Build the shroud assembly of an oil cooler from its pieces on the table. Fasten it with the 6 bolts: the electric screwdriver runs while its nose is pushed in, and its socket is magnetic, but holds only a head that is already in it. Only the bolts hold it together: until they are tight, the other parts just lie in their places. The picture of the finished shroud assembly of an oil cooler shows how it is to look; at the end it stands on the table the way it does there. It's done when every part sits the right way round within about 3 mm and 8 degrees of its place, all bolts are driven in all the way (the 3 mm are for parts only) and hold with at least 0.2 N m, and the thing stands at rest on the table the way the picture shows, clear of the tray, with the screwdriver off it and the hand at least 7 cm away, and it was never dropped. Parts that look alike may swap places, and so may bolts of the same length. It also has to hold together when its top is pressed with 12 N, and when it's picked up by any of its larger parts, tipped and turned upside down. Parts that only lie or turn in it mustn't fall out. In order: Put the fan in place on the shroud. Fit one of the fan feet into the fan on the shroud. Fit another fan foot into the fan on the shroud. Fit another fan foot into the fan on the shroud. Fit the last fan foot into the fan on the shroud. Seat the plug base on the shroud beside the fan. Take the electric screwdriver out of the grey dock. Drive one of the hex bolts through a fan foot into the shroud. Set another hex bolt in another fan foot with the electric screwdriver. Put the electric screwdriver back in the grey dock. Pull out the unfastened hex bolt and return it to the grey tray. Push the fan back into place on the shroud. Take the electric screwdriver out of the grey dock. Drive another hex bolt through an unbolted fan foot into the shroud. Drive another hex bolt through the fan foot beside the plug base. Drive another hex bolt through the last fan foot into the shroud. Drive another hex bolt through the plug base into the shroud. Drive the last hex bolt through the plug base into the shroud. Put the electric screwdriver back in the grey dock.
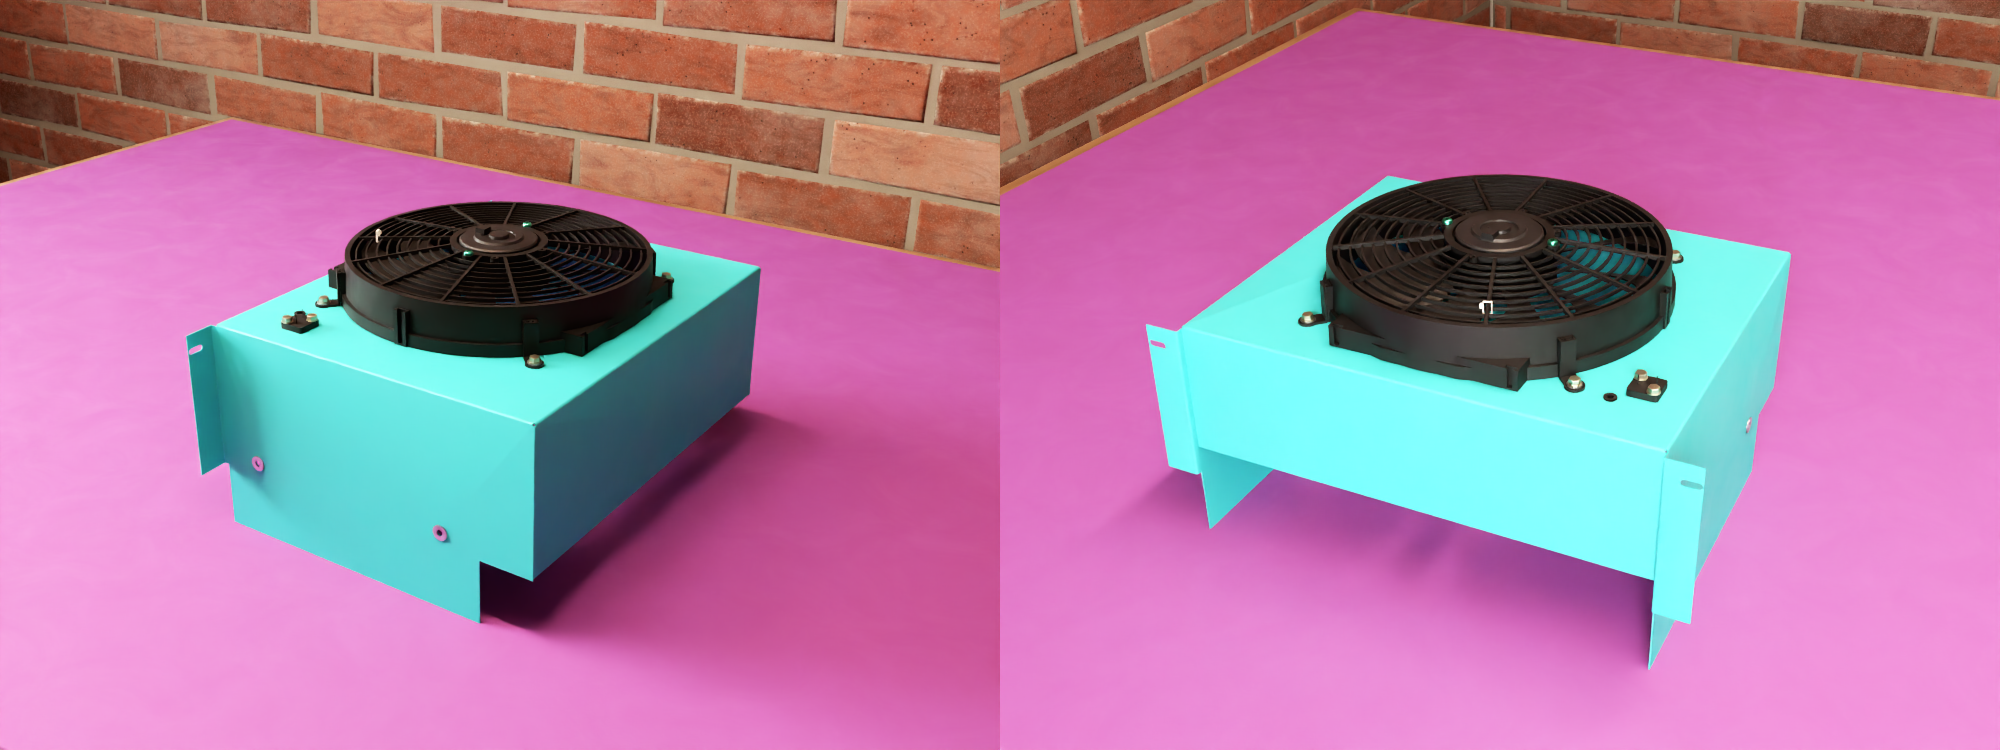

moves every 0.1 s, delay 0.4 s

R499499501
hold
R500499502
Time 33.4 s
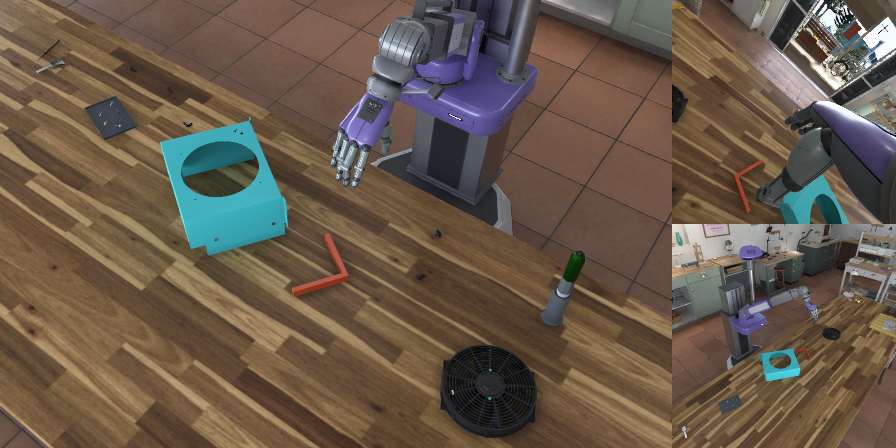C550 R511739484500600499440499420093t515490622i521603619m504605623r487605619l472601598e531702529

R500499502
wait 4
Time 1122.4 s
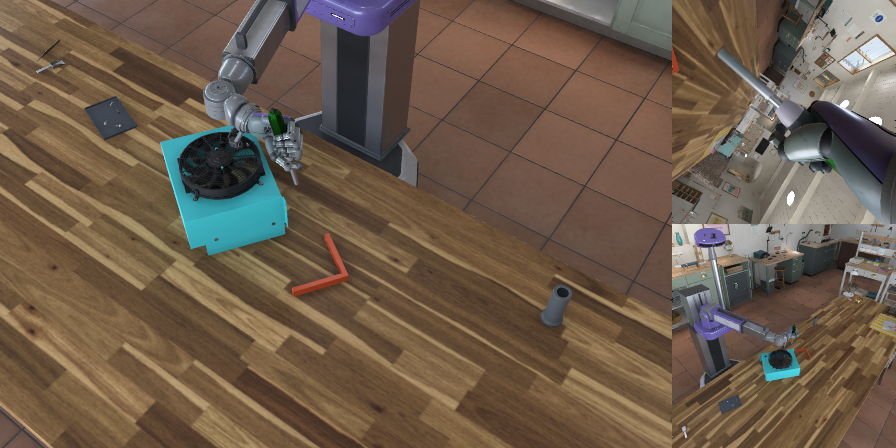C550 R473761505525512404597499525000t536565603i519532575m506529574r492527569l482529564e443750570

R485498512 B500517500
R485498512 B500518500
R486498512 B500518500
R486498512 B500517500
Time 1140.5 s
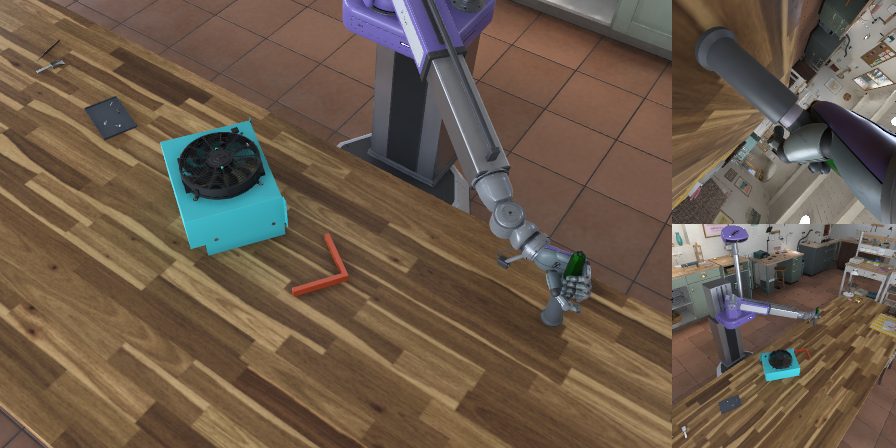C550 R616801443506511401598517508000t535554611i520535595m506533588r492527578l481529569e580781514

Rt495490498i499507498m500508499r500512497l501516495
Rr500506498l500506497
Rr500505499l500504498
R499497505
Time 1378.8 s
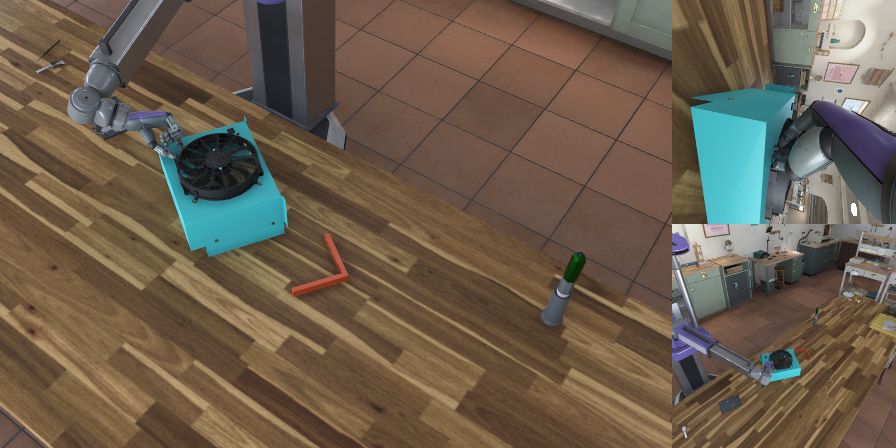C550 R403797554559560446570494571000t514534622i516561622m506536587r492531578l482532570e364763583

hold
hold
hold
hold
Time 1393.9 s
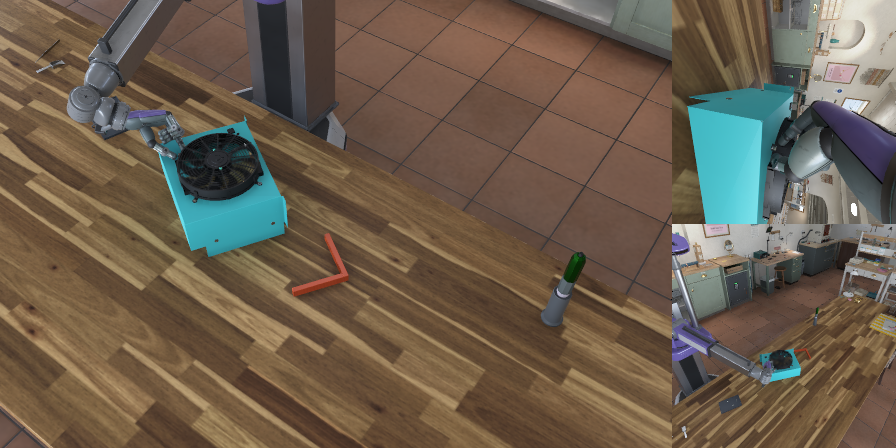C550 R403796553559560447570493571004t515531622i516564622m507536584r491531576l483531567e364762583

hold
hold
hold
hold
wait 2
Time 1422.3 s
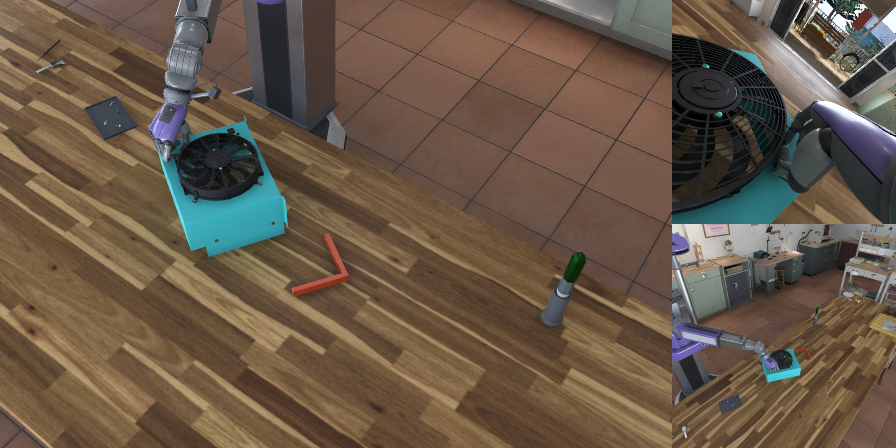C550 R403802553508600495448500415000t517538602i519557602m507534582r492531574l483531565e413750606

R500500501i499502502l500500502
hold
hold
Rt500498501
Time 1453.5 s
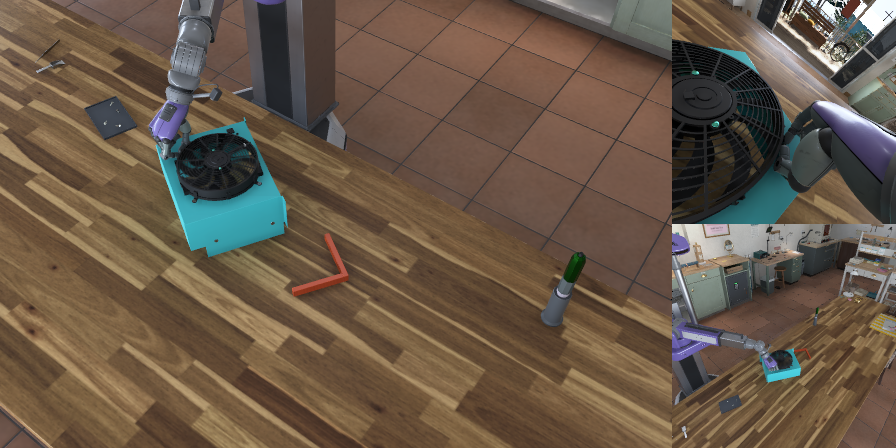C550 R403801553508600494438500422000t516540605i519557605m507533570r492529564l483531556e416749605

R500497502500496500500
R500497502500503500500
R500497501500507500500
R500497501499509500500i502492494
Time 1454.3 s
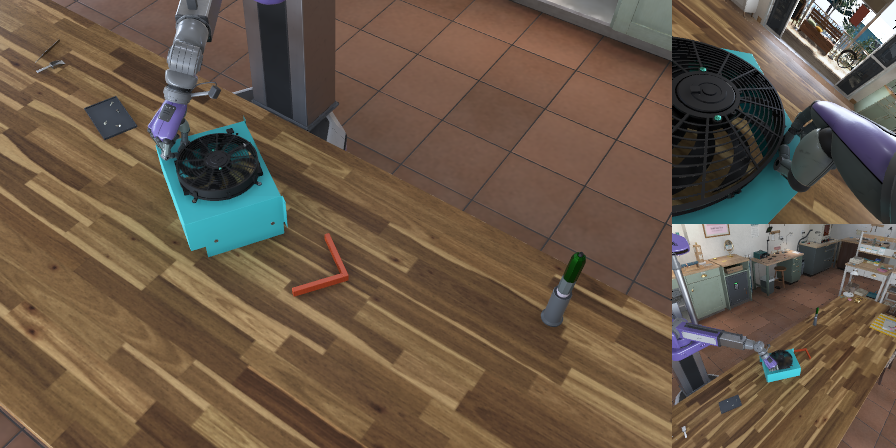C550 R403801553508600495442500418000t517540604i519557605m507533570r492529564l483531556e414749606

R500497501500488500500
R500497501500490500500
R500497501500496500500
R500497501500501500500
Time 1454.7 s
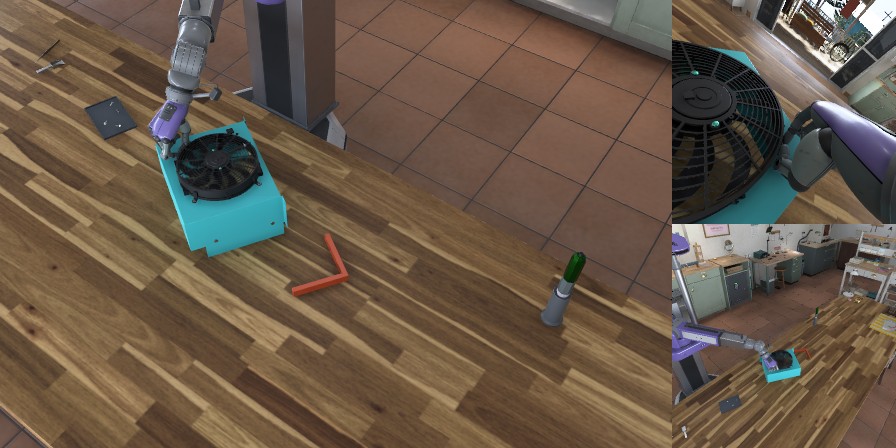C550 R403801553508600494442500419000t517540604i519557605m507533570r492529564l483531556e414749606

hold
hold
hold
hold
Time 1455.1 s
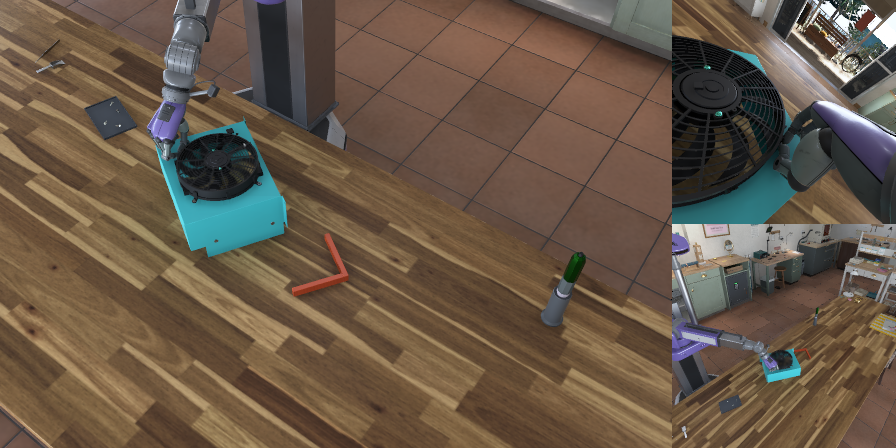C550 R403801553508600496448501414000t517540604i519557605m507533570r492529564l483531556e413749606

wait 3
R500497501499501500500
R500497502499505500500
R500496502500508500500
R500497502500510500500
R500497501500508500500
R500497501500501500500
R500497501500493500500
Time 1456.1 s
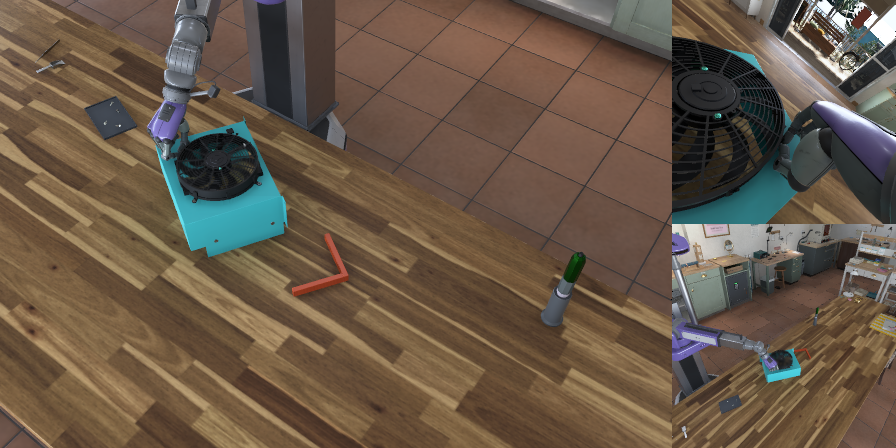C550 R403801553508600495444500417000t517540604i519557605m507533570r492529564l483531556e414749606

R500497501499488500500
R500497501499488500500
R500497501500495500500
R500497501500502500500
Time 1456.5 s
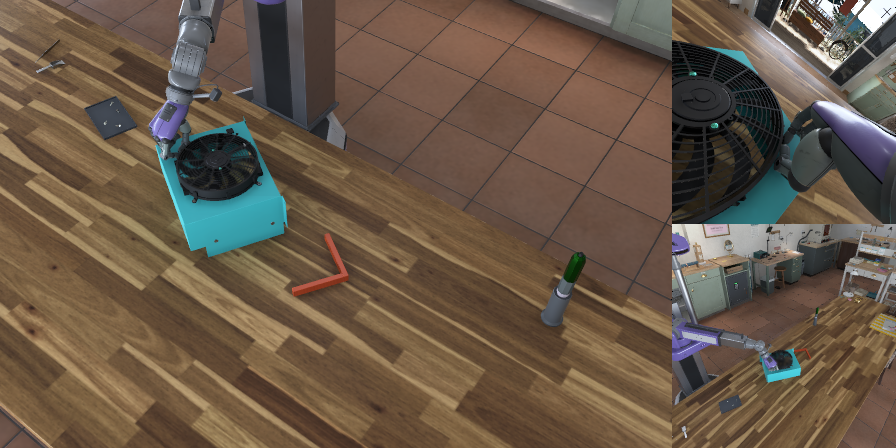C550 R403801553508600495440501420000t517540604i520557605m507533570r492529564l483531556e414749605

R500496502500507500500
R500496502499509500500
R500497502499510501500
R500497501500508501500
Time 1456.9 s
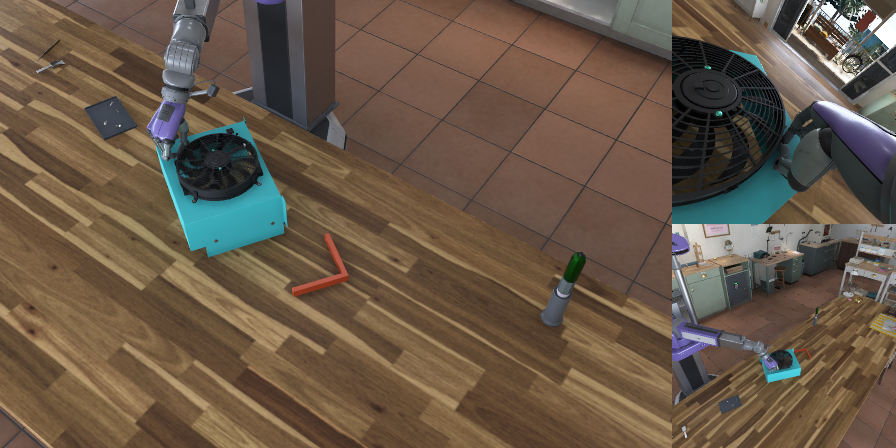C550 R403801553509600496449501414000t517540604i519557605m507533570r492529564l483531556e413749606

R500496501500500500500
R499497501500493500500
R499497501500489500500
R500497501500489500500
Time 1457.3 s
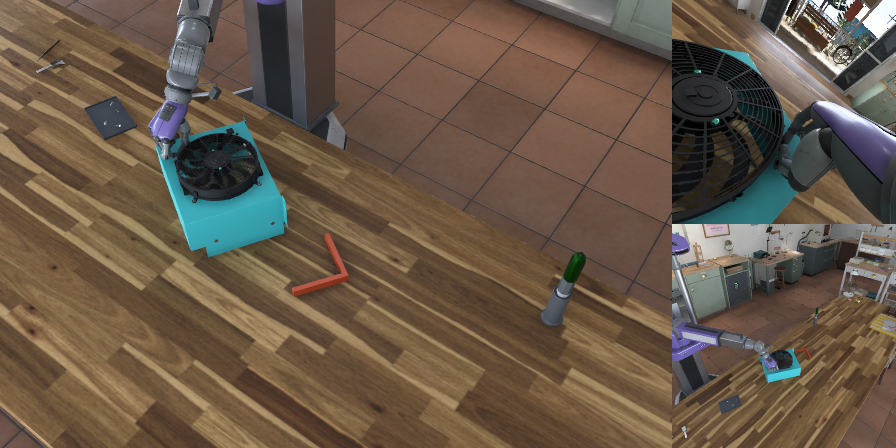C550 R403801553508600494439500421000t517540604i520557605m507533570r492529564l483531556e416749605

R500497502499495500500
R500497502499501500500
hold
hold
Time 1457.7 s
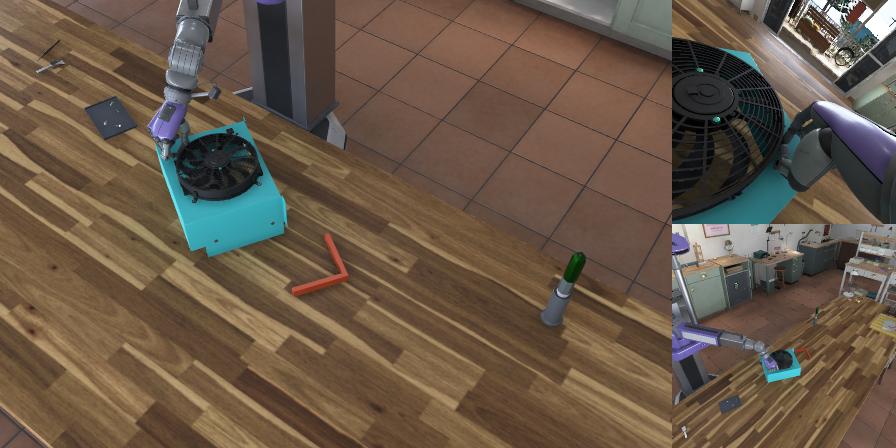C550 R403801553508600495447501415000t517540604i519557605m507533570r492529564l483531556e413749606

hold
hold
hold
hold
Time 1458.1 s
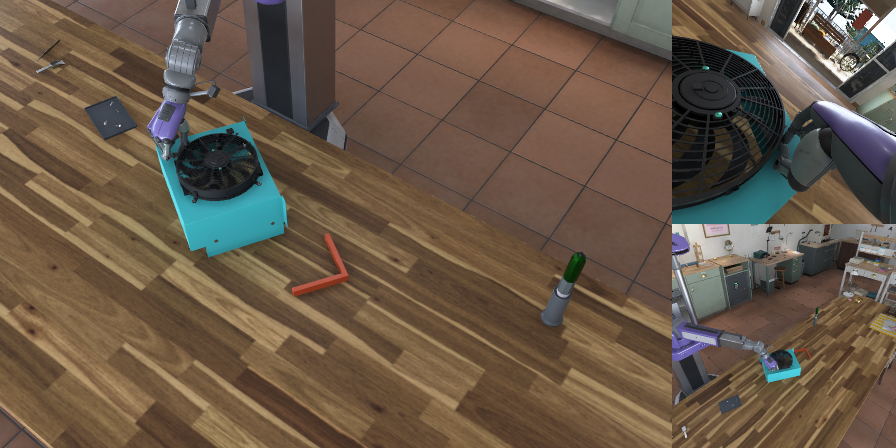C550 R403801553508600495448500415000t517541604i519557605m507533570r492529564l483531556e413749606

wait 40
Rt500501499i500495496m500500502r499500500l501500502
Rm500500504r500500502l501500504
Ri501495496m500500505r500500503l500500505
Rr500500503
Rm500501503l500500503
hold
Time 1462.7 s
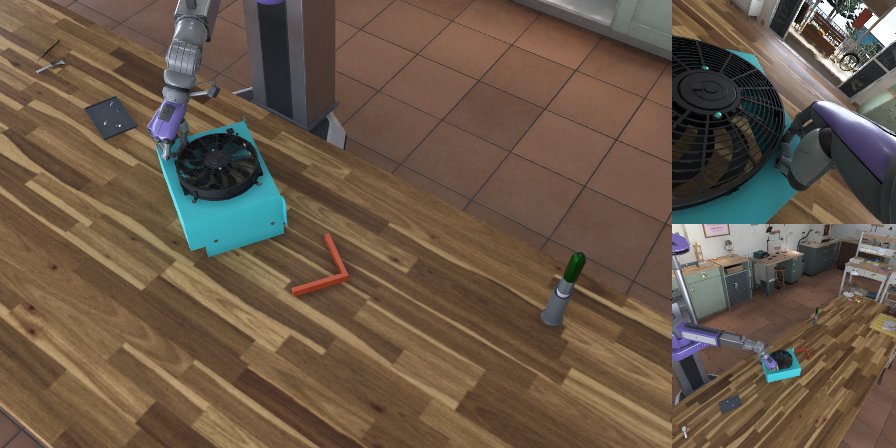C550 R403801553508600495448500415000t517542603i519557605m507533571r492529564l483531557e413749606

hold
R500496501
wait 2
R499496501t501503498
Ri501495496m500500499r500500499
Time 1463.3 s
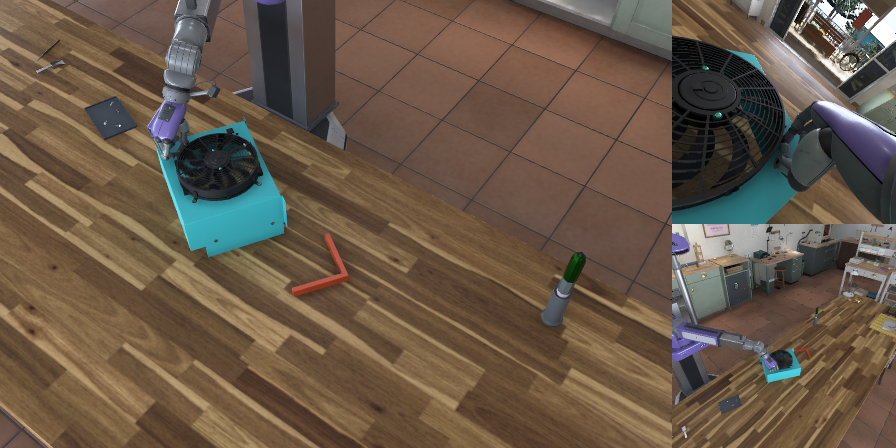C550 R403801553508600495448500415000t517542603i519557605m507533576r492529568l483531561e413749606

Rt501504498m500499498r500500497l501500499
Rm500499497
Rt501504498i501496498m500499497r500500497l501500498
Rm500500497r500500497l500500498
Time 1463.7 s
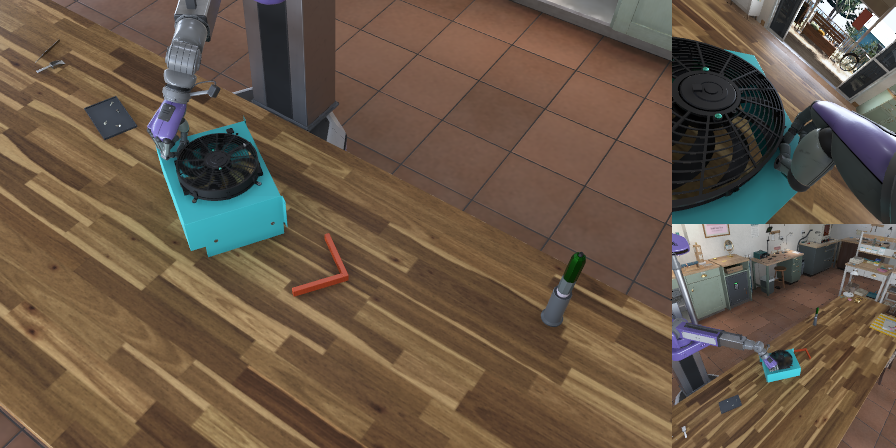C550 R403800553508600495448500415000t518542603i519556603m507533576r492529568l483531561e413748606

Rm500500497r500500497
Rt500504498l500500499
Ri500495497
Rm500500499
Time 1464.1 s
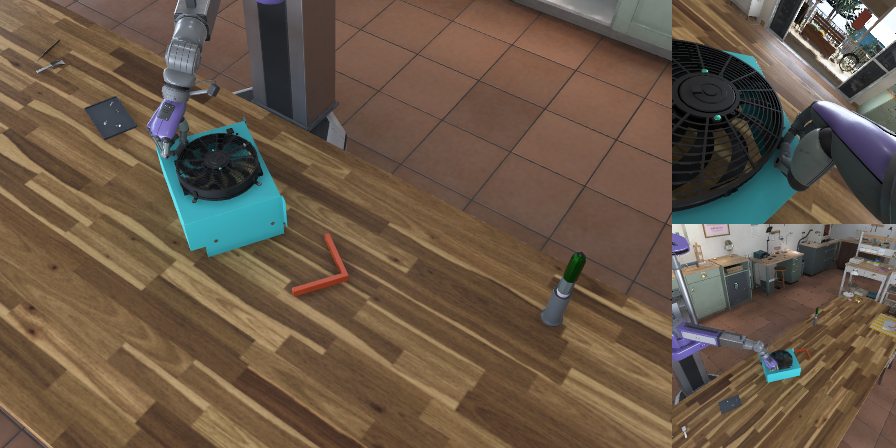C550 R403800553508600495448500415000t518543602i520554602m507532573r492529566l483531559e413748606

hold
Rl501500500
hold
hold
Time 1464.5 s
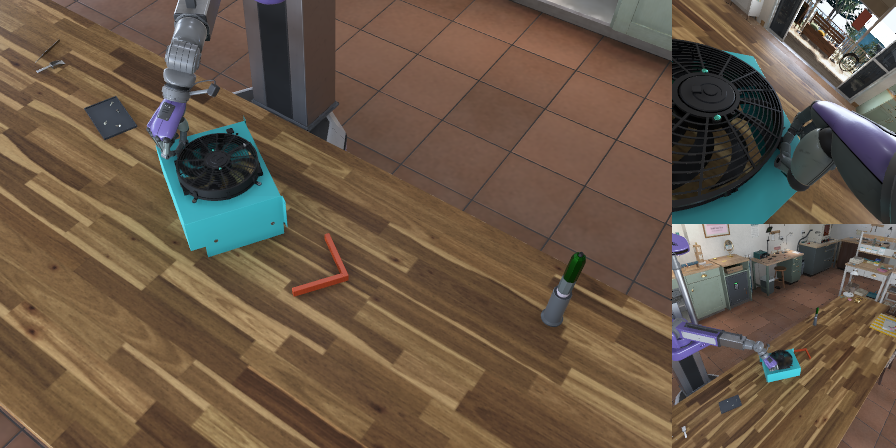C550 R403800553508600495448500415000t518543602i520554602m507533570r492529564l483531557e413748606

hold
hold
hold
hold
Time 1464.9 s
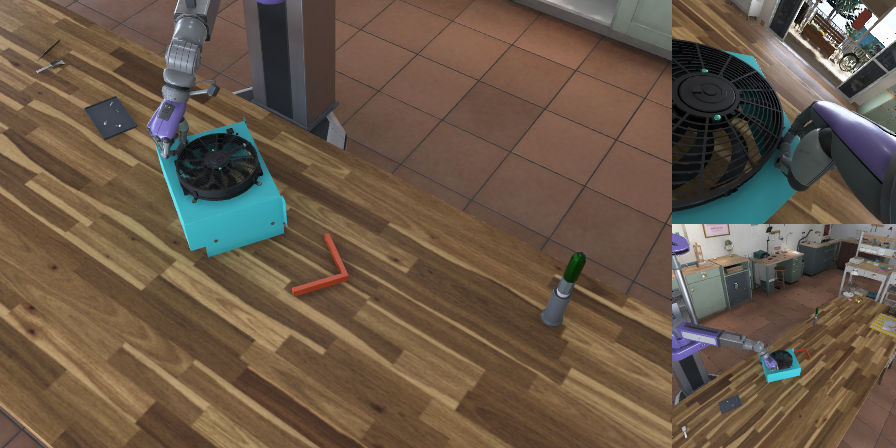C550 R403800553508600495448500415000t518543602i520553602m507533570r492529564l483531557e413748606

hold
hold
hold
hold
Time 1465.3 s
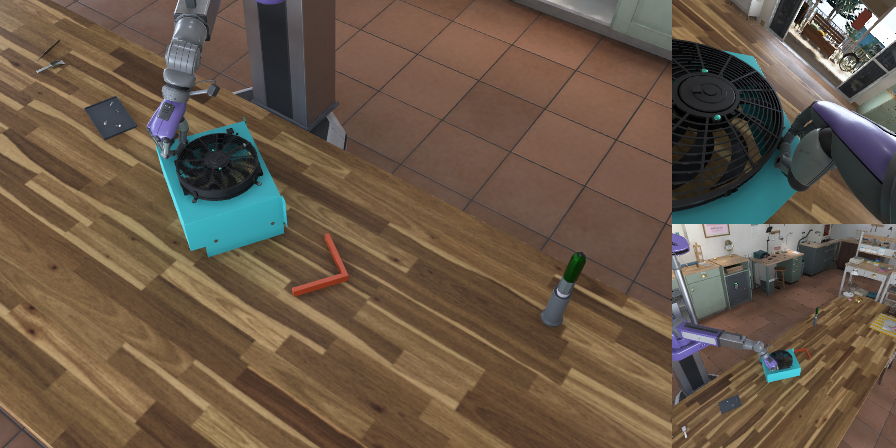C550 R403800553508600495448500415000t518543602i520553602m507533570r492529564l483531557e413748606

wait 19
Rt501502498i501498498m500500503r499500501l500500502
Rt500497501i500502501m499501507r499501505l500500506
Rt500494502i499506502m499502510r499502512l499501511
Rt500493502i499506502m499503513l499500507
Rr500501507
Rt500498500m500501505r500501503l500501505
Rm500501502
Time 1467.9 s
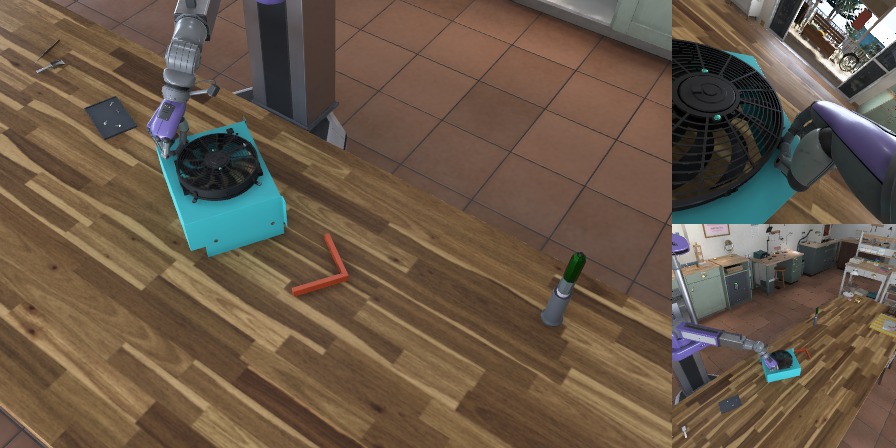C550 R403800553508600495448500415000t518541603i520555603m507533575r492529568l483531561e413748606

Rt500499500i500501500
Rt500496500i499504501m500501501
Rt500495500
hold
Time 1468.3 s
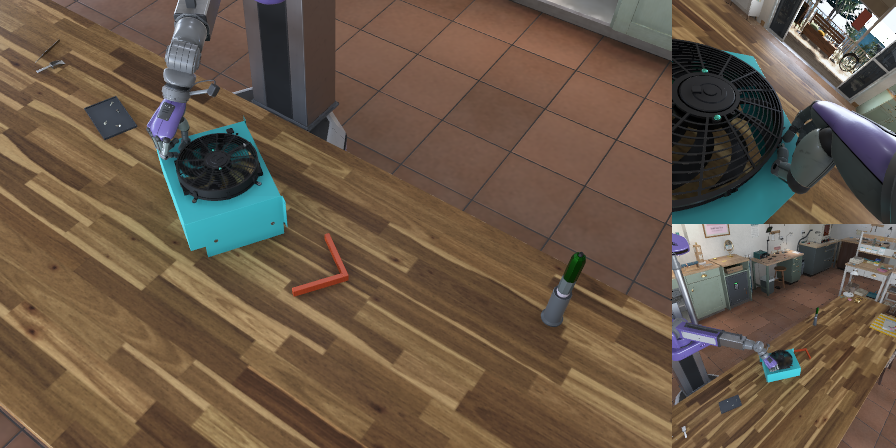C550 R403800553508600495448500415000t518536604i519560604m506535585r491531577l482532569e413748606

hold
hold
hold
hold
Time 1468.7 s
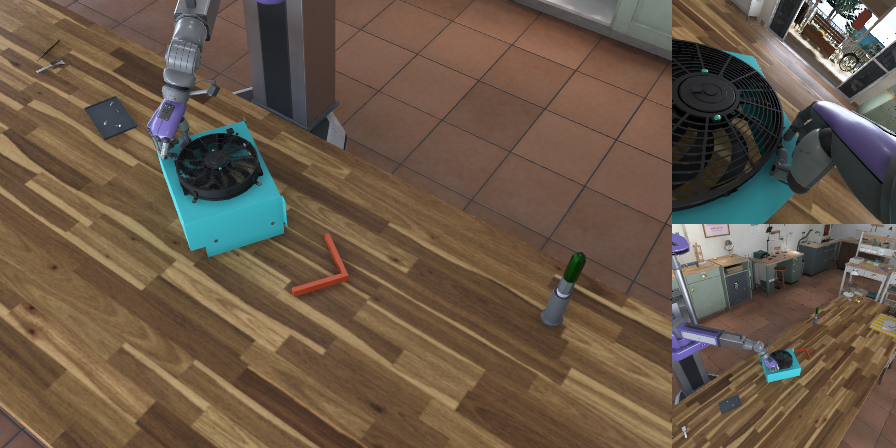C550 R403800553508600495448500415003t518532604i518563605m506536587r491532578l482532570e413748606

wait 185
R500493501
R500482501
R500472501
R500467501
R500466501
R500469501
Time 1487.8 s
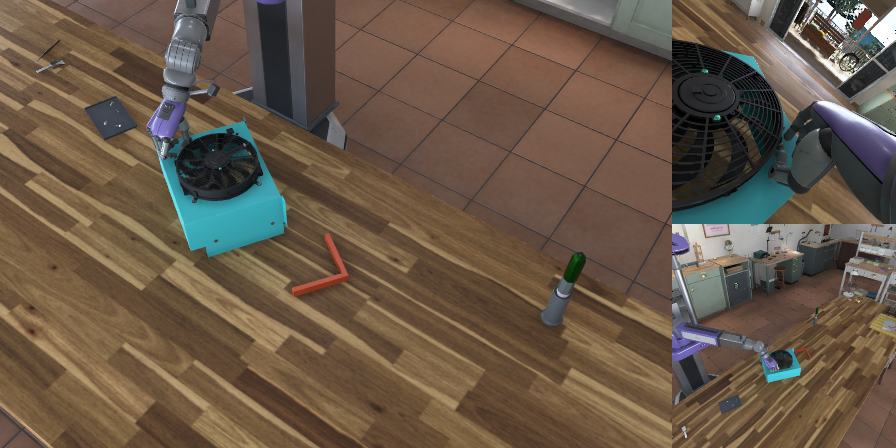C550 R403798553508600495448500415004t518531604i518564605m506536587r491532578l482532570e413745606

R499478501
R499489501
hold
R500499501
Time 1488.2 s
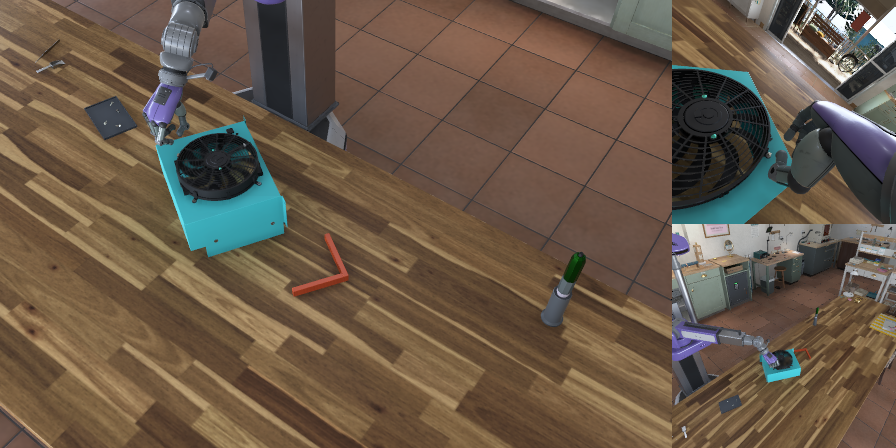C550 R403785553508600495448500415004t518531604i518564605m506536587r491532578l482532570e413735606

hold
hold
B500501500
B500506500
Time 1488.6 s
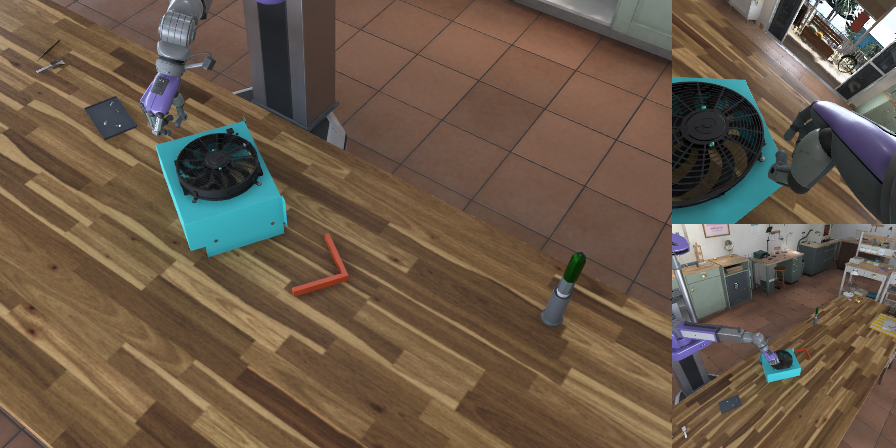C550 R403781553508600495448500415004t518531604i518564605m506536587r491532578l482532570e413732606

B499514500
B498522500
B497529500
B497536500
B497543500
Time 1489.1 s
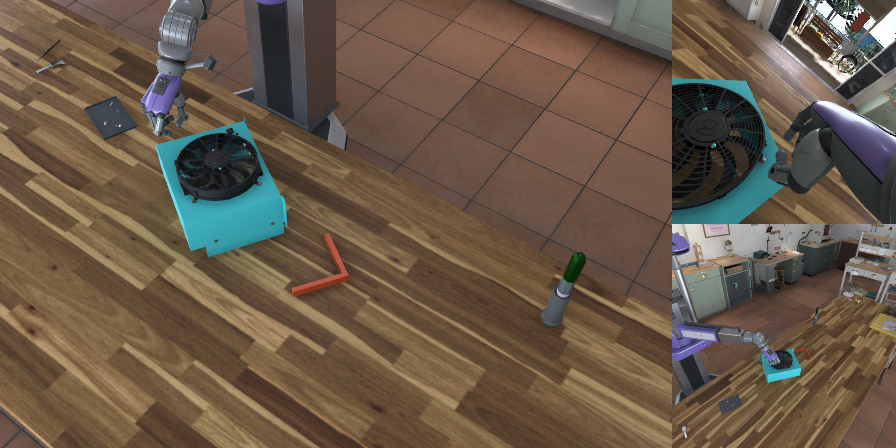C550 R405781552508600495448500415004t518531604i518564605m506536587r491532578l482532570e415732605

B496549500
B496553500
B496557500
B495562500
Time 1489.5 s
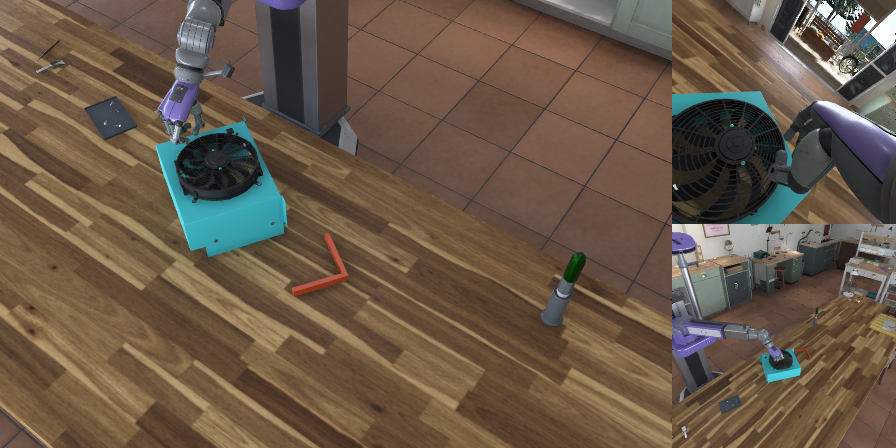C550 R418781544508600495448500415004t518531604i518564605m506536587r491532578l482532570e428732596

B494565501
B494568501
B495568500
B495568500
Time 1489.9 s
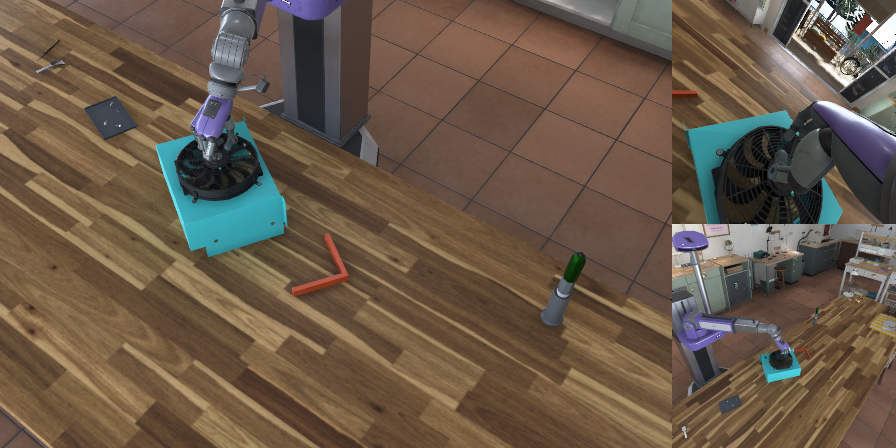C550 R439781530508600495448500415004t518531604i518564605m506536587r491532578l482532570e449732583

B495568500
B495567500
R500499501 B495564500
B495561500
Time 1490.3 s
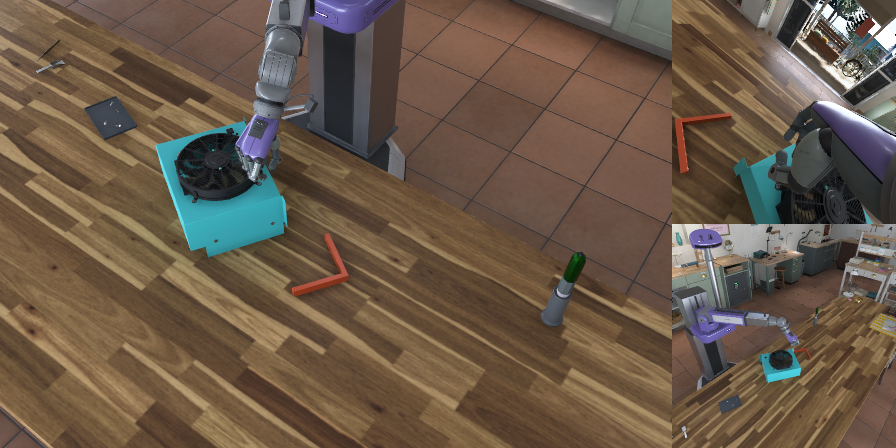C550 R465782514508600495448500415004t518531604i518564605m506536587r491532578l482532570e474732567

B495558500
B496552500
B497546500
B497540500
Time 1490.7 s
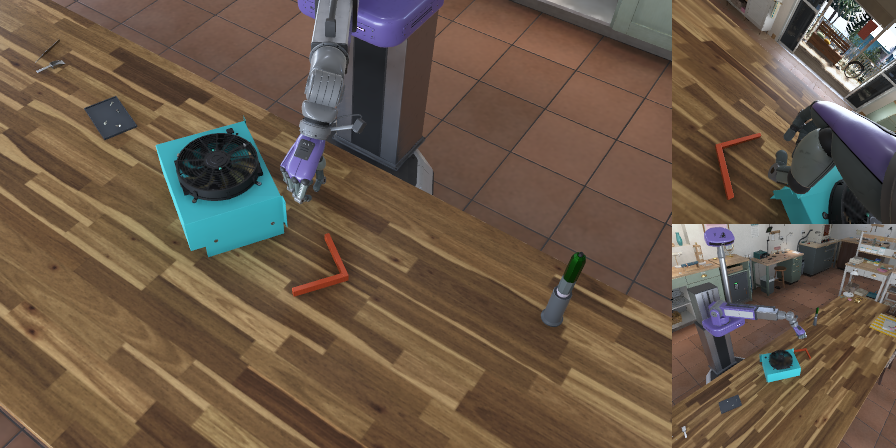C550 R488781499508600495448500415004t518531604i518564605m506536587r491532578l482532570e498732552

B497535500
B498527500
B498519500
B499512500
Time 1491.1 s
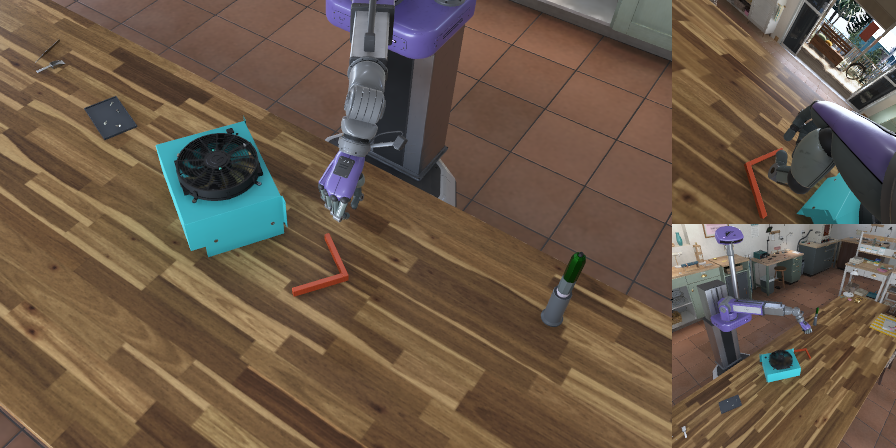C550 R506781488508600495448500415004t518531604i518564605m506536587r491532578l482532570e516732541

hold
hold
hold
hold
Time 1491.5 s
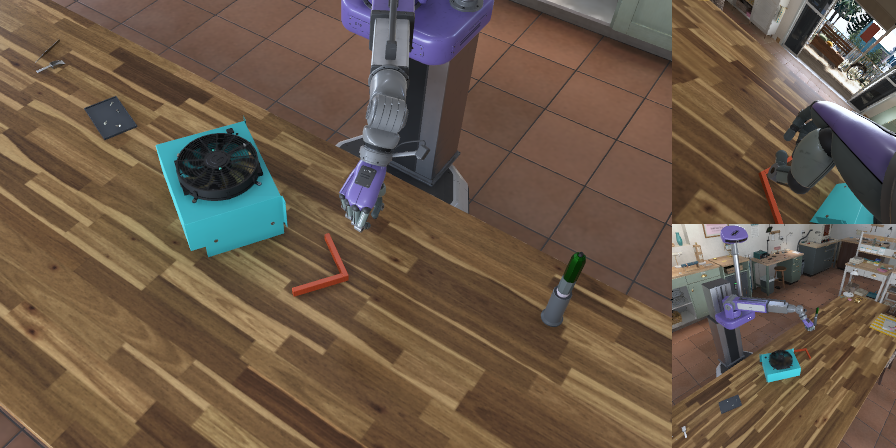C550 R514781483508600495448500415004t518531604i518564605m506536587r491532578l482532570e523732536

hold
hold
hold
hold
